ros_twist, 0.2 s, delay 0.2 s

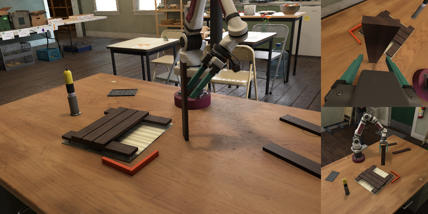R 281 176 180, 46 -46 -76, -70 -71 1, 70. Camera 1049 673 506, -71 -59 -38, -62 78 -7

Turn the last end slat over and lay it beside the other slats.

twist: {linear: {x: -0.012, y: 0.006, z: -0.045}, angular: {x: -0.53, y: -0.51, z: -0.01}}
gripper: {position: 0.070}
